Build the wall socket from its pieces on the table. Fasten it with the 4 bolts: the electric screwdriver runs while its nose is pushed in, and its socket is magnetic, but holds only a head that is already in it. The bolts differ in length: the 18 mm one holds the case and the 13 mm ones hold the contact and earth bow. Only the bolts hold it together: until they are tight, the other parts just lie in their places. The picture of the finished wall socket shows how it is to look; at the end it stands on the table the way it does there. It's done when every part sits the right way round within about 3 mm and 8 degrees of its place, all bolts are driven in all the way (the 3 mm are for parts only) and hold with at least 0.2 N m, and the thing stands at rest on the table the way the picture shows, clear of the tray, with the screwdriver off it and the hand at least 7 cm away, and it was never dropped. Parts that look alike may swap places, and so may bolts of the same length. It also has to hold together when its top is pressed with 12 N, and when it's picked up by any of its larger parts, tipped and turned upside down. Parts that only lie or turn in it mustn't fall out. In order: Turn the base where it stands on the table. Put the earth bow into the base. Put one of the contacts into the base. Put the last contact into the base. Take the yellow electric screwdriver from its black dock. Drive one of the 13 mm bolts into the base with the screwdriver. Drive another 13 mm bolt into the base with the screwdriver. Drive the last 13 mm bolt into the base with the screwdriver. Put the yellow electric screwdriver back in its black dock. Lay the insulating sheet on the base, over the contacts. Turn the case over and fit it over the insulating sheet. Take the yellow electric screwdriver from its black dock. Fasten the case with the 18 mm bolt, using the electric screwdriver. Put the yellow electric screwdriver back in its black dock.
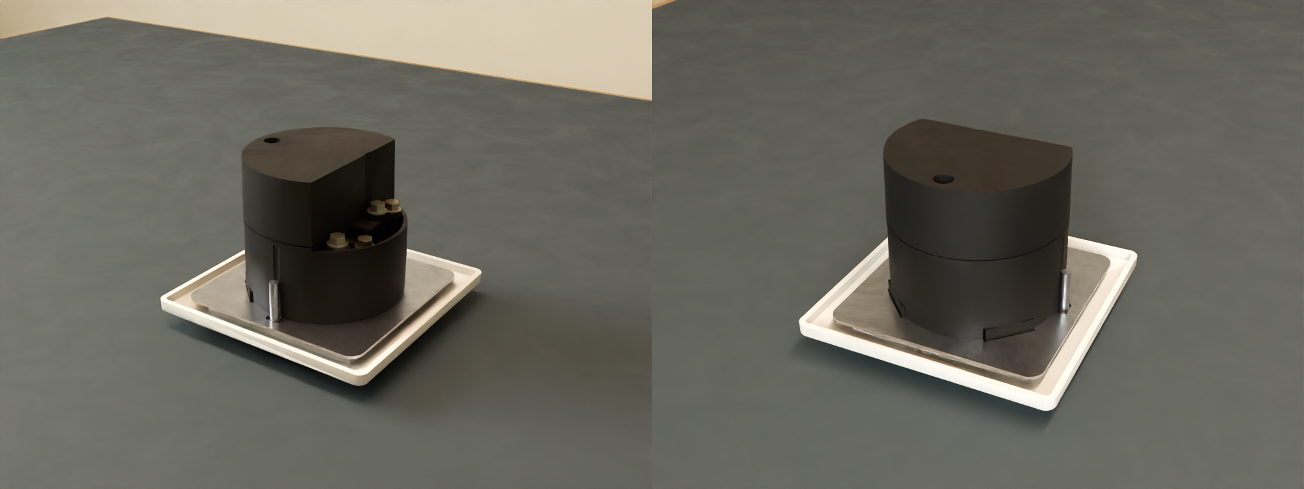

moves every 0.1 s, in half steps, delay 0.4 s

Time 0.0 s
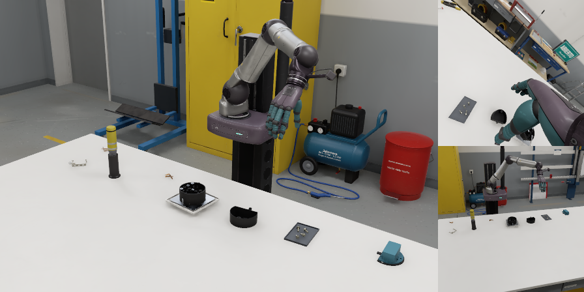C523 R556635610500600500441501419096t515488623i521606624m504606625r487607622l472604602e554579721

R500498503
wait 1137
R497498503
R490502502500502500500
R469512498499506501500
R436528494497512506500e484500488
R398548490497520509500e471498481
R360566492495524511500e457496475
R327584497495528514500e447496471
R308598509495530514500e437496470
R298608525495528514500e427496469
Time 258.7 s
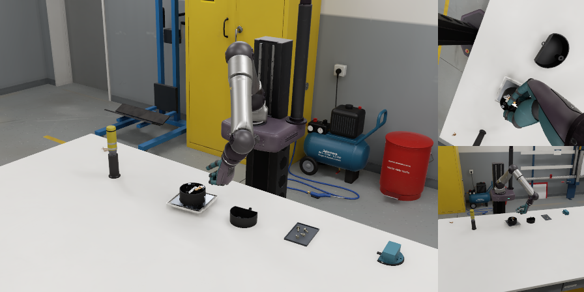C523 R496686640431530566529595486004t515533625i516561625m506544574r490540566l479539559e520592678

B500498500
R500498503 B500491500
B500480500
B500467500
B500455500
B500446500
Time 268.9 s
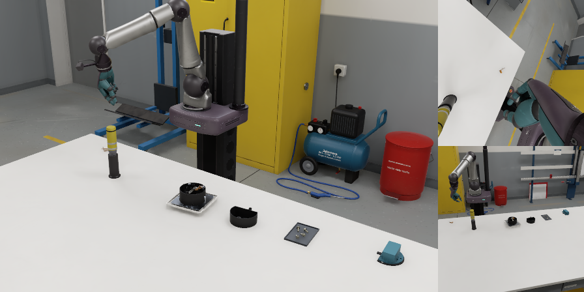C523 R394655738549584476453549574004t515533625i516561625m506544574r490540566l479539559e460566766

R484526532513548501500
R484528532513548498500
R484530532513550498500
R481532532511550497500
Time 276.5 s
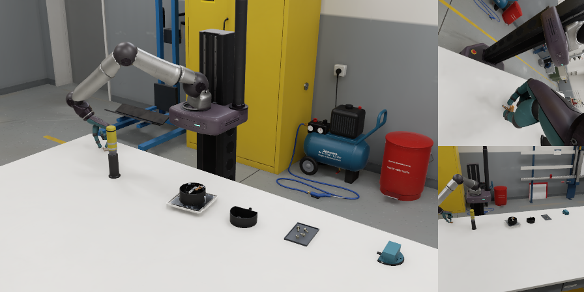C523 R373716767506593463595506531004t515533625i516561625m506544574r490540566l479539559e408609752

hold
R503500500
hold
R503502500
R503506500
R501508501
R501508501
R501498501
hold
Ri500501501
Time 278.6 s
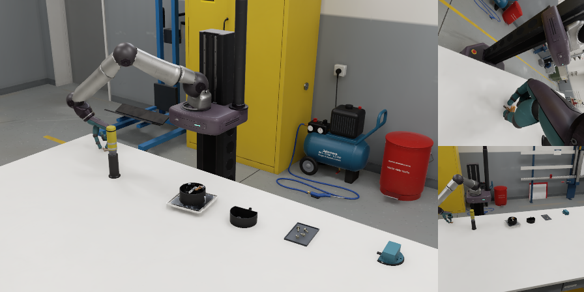C523 R373716767506593463595506531004t515533625i515560625m507544574r490540566l479539559e408609752

R500502500t500505498i501494498r500500499
Rt500507497i501492497m500500497r500500497l500500498
hold
Rt501507498i501496499m500500497r500500497l501500497
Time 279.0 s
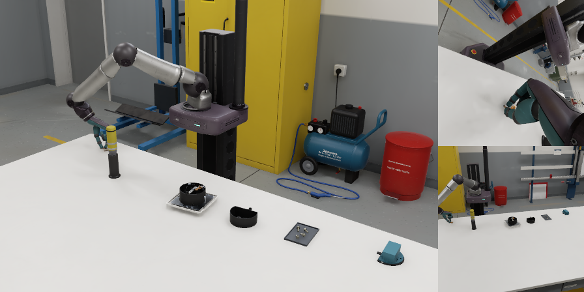C523 R373716767506593463595506531000t515540625i516556626m506544574r490540566l479539559e407609752

Rm500500497r500500497
Rm500500497l500500498
Rm500500497r500501497l500501498
Rm500500497
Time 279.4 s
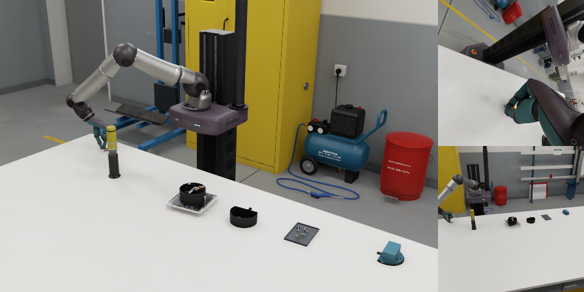C523 R373717767506593463595506531000t515540625i517551625m507544572r490541564l479539558e407609752

R503498500l500501498
R503496500
R501488501i500496498
R501478501t502507498
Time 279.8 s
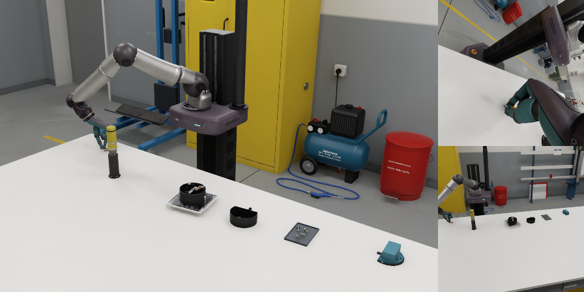C523 R373717767506593463595506531000t515541625i517552626m507544568r490541561l479540555e407609752

R501472501
R501472501
R501478501
hold
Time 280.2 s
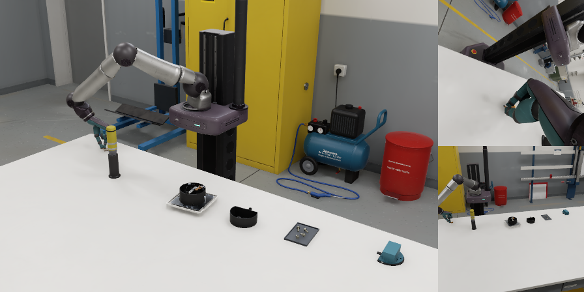C523 R373716767506593463595506531000t515541625i517552626m507544566r490541559l479541553e408609752

R501492501
Ri500498499
hold
hold
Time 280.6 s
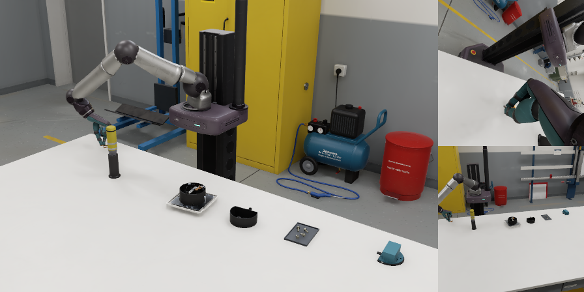C523 R373712767506593463595506531000t515540625i517551625m507544566r490541559l479541553e409606752

hold
hold
hold
hold
hold
Rt502508497
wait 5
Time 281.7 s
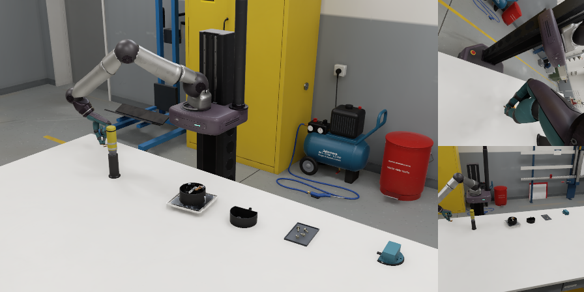C523 R373711767506593463595506531000t515540625i517551625m507544566r490541559l479541553e409606752

hold
hold
Rt502509498
hold
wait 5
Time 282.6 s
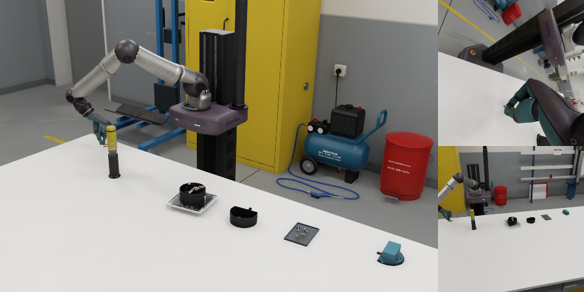C523 R373711767506593463595506531000t516540625i517551625m507544566r490541559l479541553e409606752

hold
hold
hold
R503490500
R501484501
Rt501509497
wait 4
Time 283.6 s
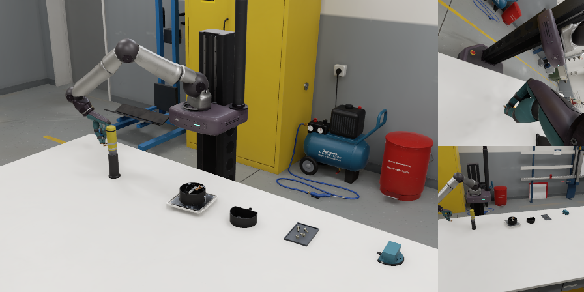C523 R373710767506593463595506531000t516540625i517551625m507544566r490541559l479541553e410605752

hold
B500501500
B500509500
R503498500 B500522500
B500538500
B500550500
B499559500
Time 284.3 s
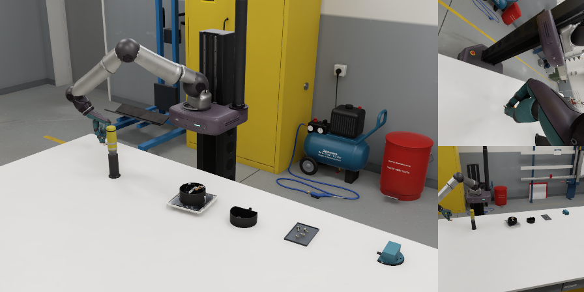C523 R372709767506593463595506531000t515540625i517551625m507544566r490541559l479541553e410605752

B499563500
B500562500
B500557500
B500549500
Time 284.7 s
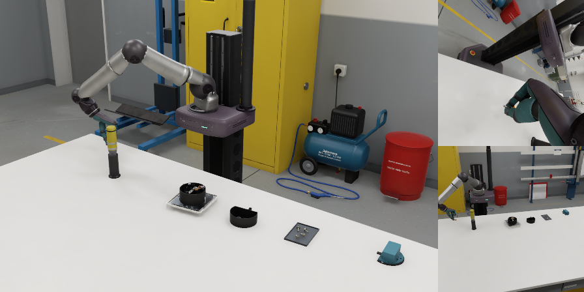C523 R381709761506593463595506531000t515541625i517551625m507544566r490541559l479541553e421605744

B500537500
B500522500
R497500503
hold
